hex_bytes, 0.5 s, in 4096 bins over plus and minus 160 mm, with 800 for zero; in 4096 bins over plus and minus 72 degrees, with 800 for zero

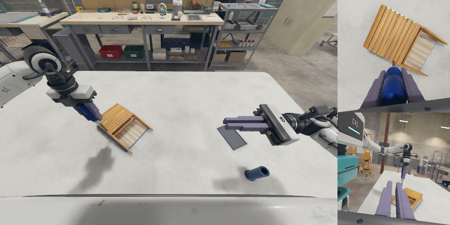R 193 306 194, -100 0 0, 0 0 100, 10. L -334 411 294, 0 100 0, 100 0 0, 37. Base. Head 0 52. Camera 611, 0 79 62, 100 0 0

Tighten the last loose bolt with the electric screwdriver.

800800800800800800EC28088207F38037FF99DFFD800800800800800
